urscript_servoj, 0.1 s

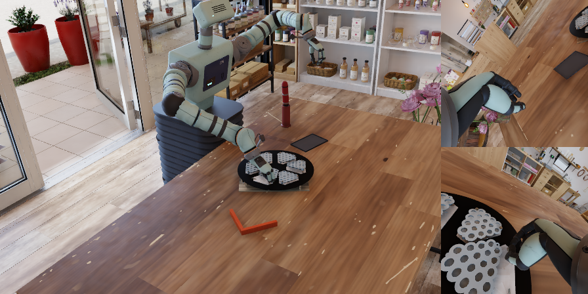R joints 81 74 -93 93 63 -44 105, 611 -328 41, 7 25 -96, 91 -41 -4, 0, tips 15 32 91, 16 45 93, 5 37 57. L joints 58 105 -28 122 114 -76 55, 469 331 295, 0 1 -100, -98 18 0, 10, tips 13 -27 105, 18 -51 105, 3 -50 105. Torso joints 189. Base. Camera 1396 -1573 1007, -55 68 -48, 80 60 -7
servoj([1.4166, 1.2831, -1.6214, 1.6192, 1.1035, -0.7678, 1.8255]) # right
rq_move(255) # right
set_thumb([0.015, 0.032, 0.091]) # right
set_index([0.016, 0.045, 0.093]) # right
set_middle([0.005, 0.037, 0.057]) # right
servoj([1.0044, 1.8377, -0.4905, 2.1209, 1.9897, -1.3200, 0.9522]) # left
rq_move(222) # left
set_thumb([0.013, -0.027, 0.105]) # left
set_index([0.018, -0.051, 0.105]) # left
set_middle([0.003, -0.050, 0.105]) # left
set_torso([0.189])
set_base([0.000, 0.000, 0.0000])

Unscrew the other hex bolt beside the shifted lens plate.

servoj([1.4159, 1.2826, -1.6206, 1.6183, 1.1024, -0.7675, 1.8255]) # right
set_thumb([0.017, 0.045, 0.083]) # right
set_index([0.019, 0.030, 0.082]) # right
servoj([1.0032, 1.8391, -0.4907, 2.1211, 1.9896, -1.3176, 0.9508]) # left
rq_move(223) # left
set_thumb([0.013, -0.028, 0.105]) # left
